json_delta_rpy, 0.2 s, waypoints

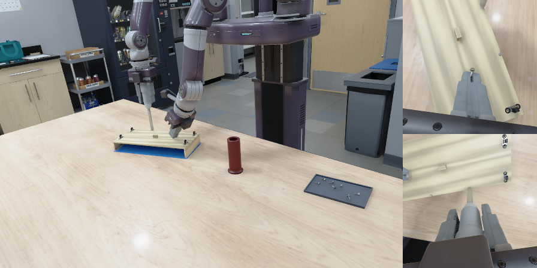R 438 -204 173, 0 0 -100, 43 -90 0, 35. L 442 -51 68, 0 -58 -81, -100 0 0, 2. Base. Camera 1031 804 487, -59 -70 -39, -73 67 -10

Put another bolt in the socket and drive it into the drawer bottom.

{"right": {"position": {"x": 0.2, "y": 0.0, "z": -1.2}, "rotation": {"roll": -0.1, "pitch": -0.2, "yaw": 0.0}, "grip": 0.00}, "left": {"position": {"x": 0.1, "y": -0.1, "z": -0.2}, "grip": 0.00}, "base": {"forward": 0.0, "left": 0.1, "turn_left": 0.0}}
